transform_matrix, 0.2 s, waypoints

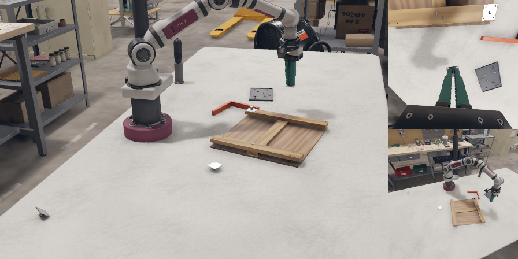R 451 319 873, 4 14 -99, -94 35 1, 7. Camera 624 -1317 1419, -30 86 -41, 95 31 -4
matrix: -0.346 -0.937 0.040 0.451 -0.927 0.348 0.140 0.319 -0.145 0.011 -0.989 0.873; gripper: 0.007

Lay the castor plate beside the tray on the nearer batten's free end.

matrix: -0.377 -0.925 0.053 0.485 -0.916 0.380 0.128 0.280 -0.139 -0.001 -0.990 0.871; gripper: 0.000
